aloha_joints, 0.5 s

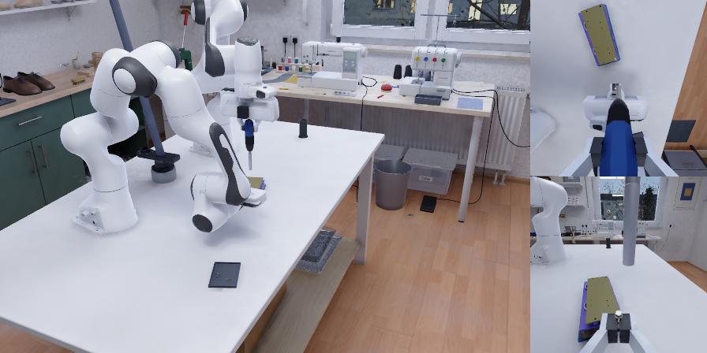R joints -13 33 17 140 90 81 7, 441 -123 862, 0 100 0, 100 0 0, 2. L joints 42 10 8 110 -1 59 -40, 451 -97 1067, -1 -2 -100, 100 0 -1, 28. Camera 1158 -1452 1587, -40 82 -42, 90 42 -2
[0.730, 0.173, 0.135, 1.918, -0.009, 1.036, -0.704, 0.35, -0.234, 0.584, 0.295, 2.448, 1.562, 1.406, 0.127, 0.02]

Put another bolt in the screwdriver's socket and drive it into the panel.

[0.750, 0.217, 0.152, 1.916, -0.016, 0.989, -0.669, 0.00, -0.232, 0.588, 0.297, 2.446, 1.563, 1.408, 0.129, 0.00]
